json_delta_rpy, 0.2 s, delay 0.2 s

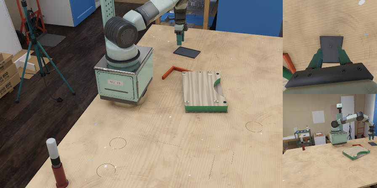R 138 547 833, 4 0 -100, 2 100 0, 48. Camera 557 -1236 1749, -30 76 -58, 94 34 -5

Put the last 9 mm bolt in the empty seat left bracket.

{"arm": {"position": {"x": 0.5, "y": 0.0, "z": -12.4}, "rotation": {"roll": 0.3, "pitch": 0.0, "yaw": 0.3}, "grip": 0.33}}
